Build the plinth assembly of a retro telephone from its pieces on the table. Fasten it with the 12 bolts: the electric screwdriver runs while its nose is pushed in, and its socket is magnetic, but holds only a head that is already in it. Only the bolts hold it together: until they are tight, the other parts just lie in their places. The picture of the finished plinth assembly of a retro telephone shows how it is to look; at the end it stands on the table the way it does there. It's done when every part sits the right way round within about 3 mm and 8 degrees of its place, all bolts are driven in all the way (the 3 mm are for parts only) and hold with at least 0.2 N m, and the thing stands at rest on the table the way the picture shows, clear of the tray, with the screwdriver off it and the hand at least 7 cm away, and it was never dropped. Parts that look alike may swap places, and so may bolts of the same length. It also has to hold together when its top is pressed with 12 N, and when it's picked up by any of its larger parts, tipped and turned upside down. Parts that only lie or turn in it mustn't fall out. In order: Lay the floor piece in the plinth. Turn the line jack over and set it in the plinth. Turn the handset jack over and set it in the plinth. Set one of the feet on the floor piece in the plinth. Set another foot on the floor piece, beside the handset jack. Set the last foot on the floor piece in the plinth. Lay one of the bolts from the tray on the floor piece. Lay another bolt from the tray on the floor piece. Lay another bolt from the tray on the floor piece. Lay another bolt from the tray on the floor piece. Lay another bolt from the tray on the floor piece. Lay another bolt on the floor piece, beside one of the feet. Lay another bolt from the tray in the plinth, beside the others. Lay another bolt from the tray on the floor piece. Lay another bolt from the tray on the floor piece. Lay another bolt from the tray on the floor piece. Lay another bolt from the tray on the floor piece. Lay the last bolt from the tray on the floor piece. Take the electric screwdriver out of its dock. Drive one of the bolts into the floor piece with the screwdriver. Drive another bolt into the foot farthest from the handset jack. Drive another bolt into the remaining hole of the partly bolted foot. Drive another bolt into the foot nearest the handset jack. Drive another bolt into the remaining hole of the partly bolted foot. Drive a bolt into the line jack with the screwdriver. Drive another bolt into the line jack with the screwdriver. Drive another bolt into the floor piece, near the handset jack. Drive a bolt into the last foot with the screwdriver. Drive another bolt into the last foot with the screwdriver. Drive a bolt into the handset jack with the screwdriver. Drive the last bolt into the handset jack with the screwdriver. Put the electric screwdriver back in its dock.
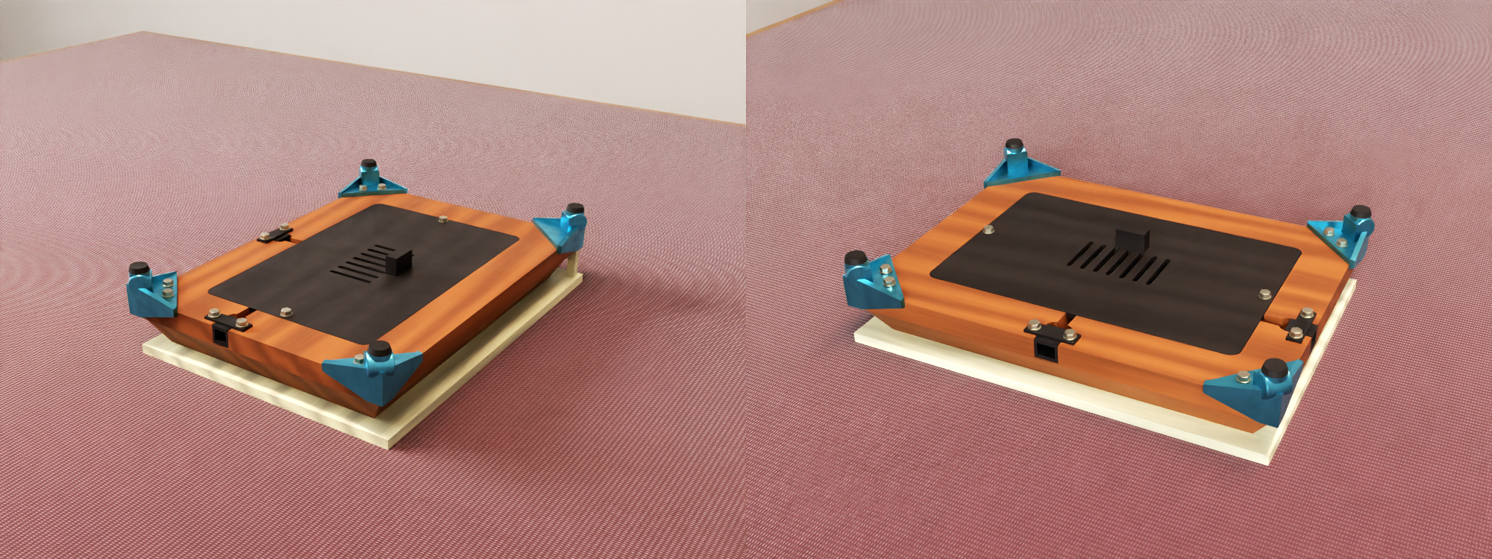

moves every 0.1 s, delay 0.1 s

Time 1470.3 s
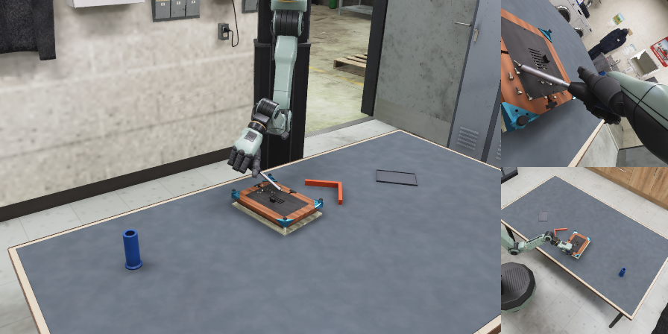C525 R494681623464592487471475407000t579615594i528550601m507544589r485543580e533672736

R507499497
R508499498
R508498498
R508497498500500500500
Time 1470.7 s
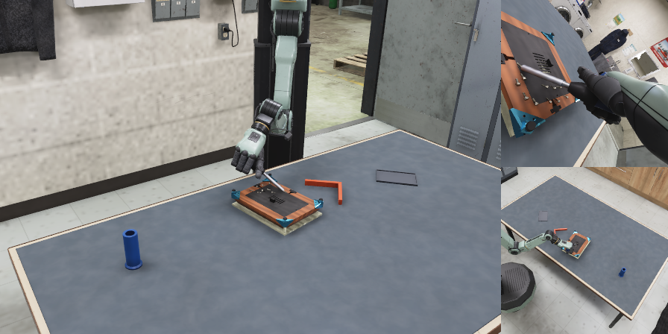C525 R497681622464592487471475407000t579615594i528550601m507544589r485543580e534672736

R507496498501500501500
R505495498501500503500
R504493498501500504500
R505491499503500505500
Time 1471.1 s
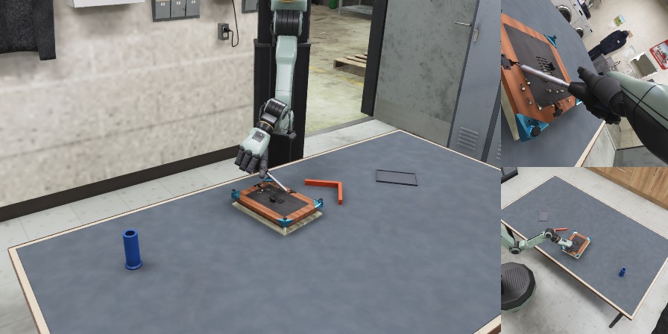C525 R499680621460591488472475407000t579615594i528550601m507544589r485543580e536671734

R506488499504500508500
R507486498504500510500r500502495
R509485496504500510500
R511485496505500511500
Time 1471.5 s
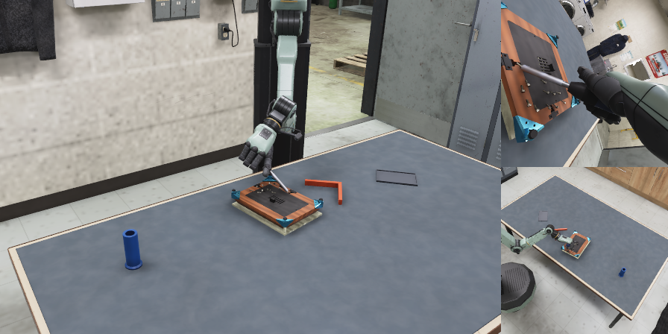C525 R502674621449586492475477406000t579615594i528550601m507544589r485543580e538670731

R513485496505500513500
R514484495506500514500
R515482494506500515500
R517481493506500515500
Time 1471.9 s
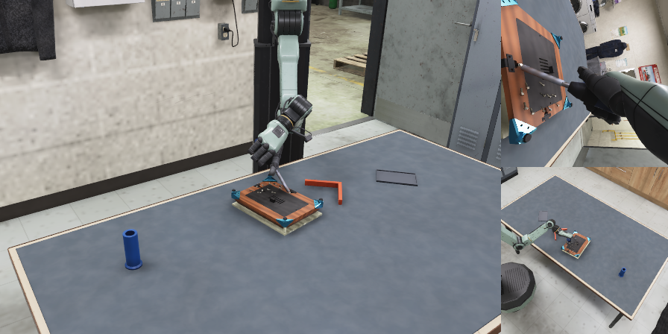C525 R506668619432574499480480404000t579615594i528550601m507544589r485543580e542668726

R518482493507500516500
R518483493507500516500
R518484491507499515500
R519485490507499515500
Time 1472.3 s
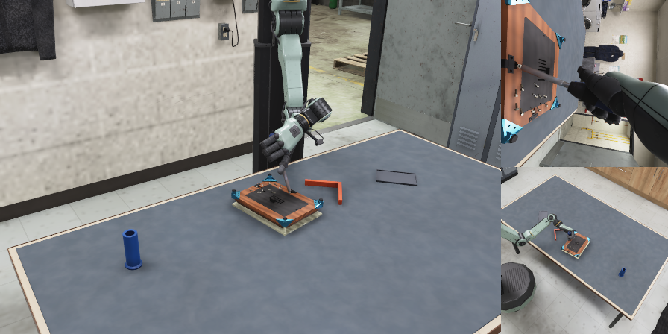C525 R513660616416554506484486402000t579615594i528550601m507544589r485543580e549665720

R520487490508499515500
R520489490508499515500
R520490490508500514500
R517493492506500511500
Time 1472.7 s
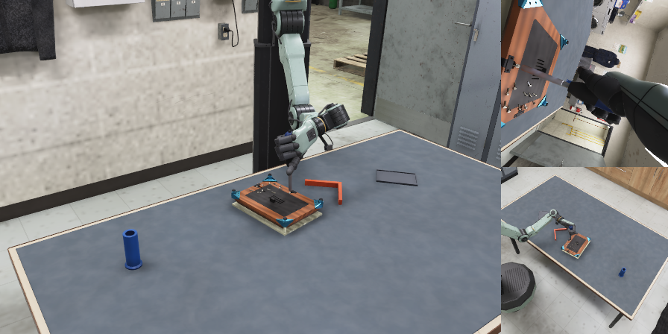C525 R521654612406532510487495401000t579615594i528550601m507544589r485543580e555660715

R511495494504499507500
R505498497503499503500
R502498499
hold
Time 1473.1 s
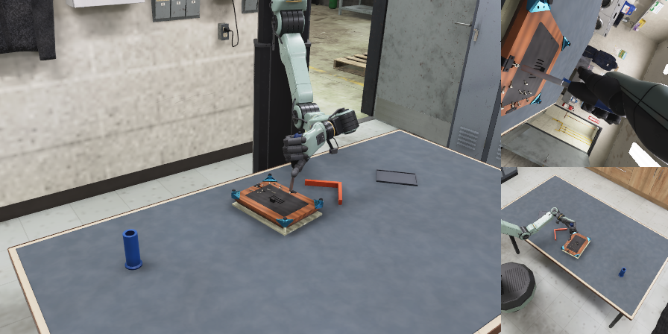C525 R525651609403521512488500401000t579615594i528550601m507544589r485543580e559657711

hold
hold
hold
hold
R500499500
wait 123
R500499500500500500500
R500503499500500501500
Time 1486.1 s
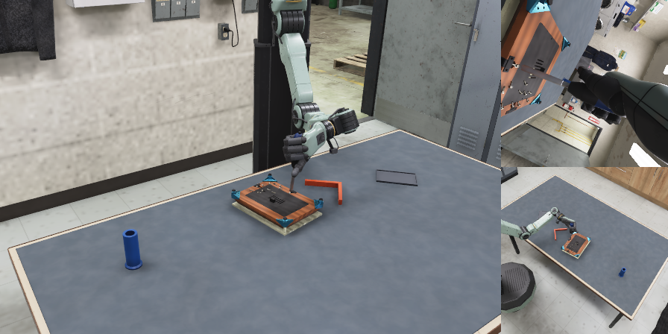C525 R525651609403522511488500401000t579615594i528550601m507544589r485543580e559657711

R499507498501500501500
R499507498502500501500
R499503499
R499502500
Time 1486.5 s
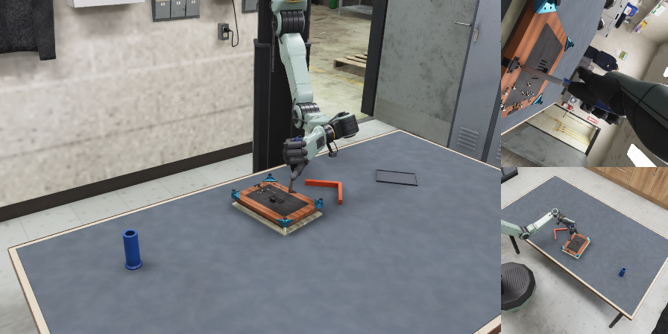C525 R525654609403519512488501401000t579615594i528550601m507544589r485543580e559657711

R499502501
R499503501
R499504501
R499505501
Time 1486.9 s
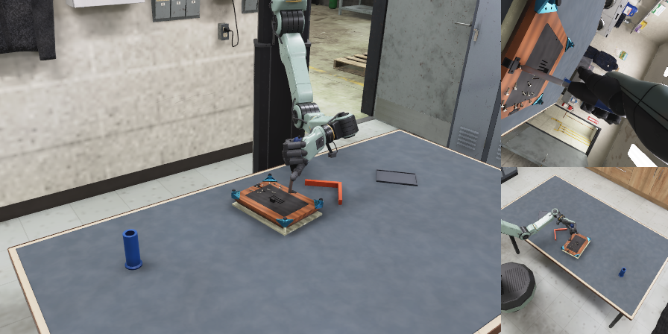C525 R525654609403520512488501401000t579615594i528550601m507544589r485543580e559657711

R498506500
hold
Ri500500491
hold
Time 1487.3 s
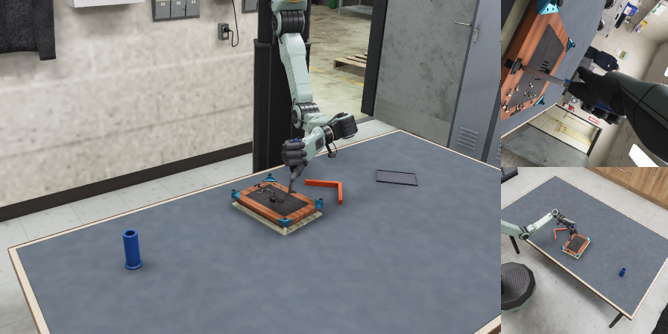C525 R524655609403521512488501401000t579615594i528550601m507544589r485543580e559658712

hold
R500501500
R501499499
R501497499
